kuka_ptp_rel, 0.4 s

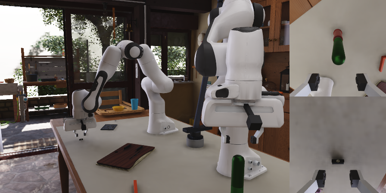R joints 20 31 -22 130 28 24 64, 581 -413 39, 0 0 -100, 100 2 0, 38. L joints -57 -15 10 142 4 53 11, 367 681 285, 1 0 -100, 87 -50 1, 58. Camera 863 1145 487, -42 -90 -14, -90 43 -1

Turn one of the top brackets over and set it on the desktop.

R: PTP_REL {A1 -1.30, A2 2.28, A3 1.67, A4 -0.85, A5 1.56, A6 -1.49, A7 -1.18}
